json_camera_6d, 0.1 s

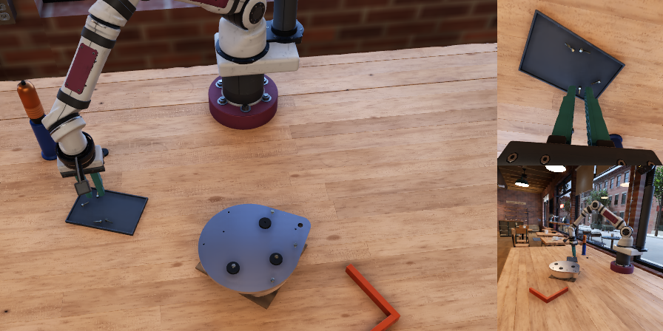R -323 54 1150, -2 52 85, -98 16 -12, 14. Camera 954, 0 -64 -77
{"arm": {"position": [-0.323, 0.054, 1.150], "rotation": [0.200, 0.837, -0.509, -0.980, 0.159, -0.124], "gripper": 0.014}}

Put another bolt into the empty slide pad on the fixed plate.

{"arm": {"position": [-0.323, 0.055, 1.152], "rotation": [0.198, 0.837, -0.511, -0.980, 0.153, -0.129], "gripper": 0.014}}
